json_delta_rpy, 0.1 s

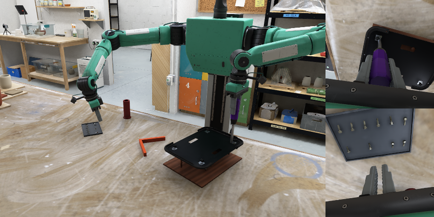R 595 -440 56, -19 15 -97, -60 -80 -1, 10. L 525 259 233, 0 1 -100, 98 -19 0, 29. Base. Camera 1539 509 650, -80 -47 -38, -51 86 1

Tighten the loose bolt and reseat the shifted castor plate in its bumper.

{"right": {"position": {"x": -1.8, "y": -8.5, "z": -3.0}, "rotation": {"roll": 0.0, "pitch": -0.1, "yaw": -0.2}, "grip": 0.11}, "left": {"grip": 0.17}}
